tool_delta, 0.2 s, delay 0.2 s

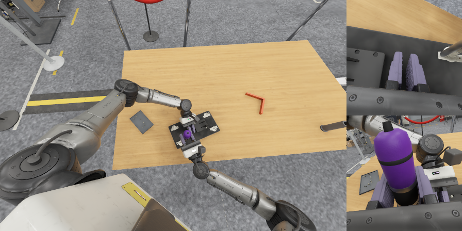R 63 586 125, -38 -2 92, 92 0 38, 36. L 117 719 180, 31 57 -76, -92 0 -38, 11. Base. Head 34 68. Camera 1515, 0 93 37, 100 0 0

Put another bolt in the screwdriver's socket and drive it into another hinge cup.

R496500499500500500465 L497502503500500500500 B500500500
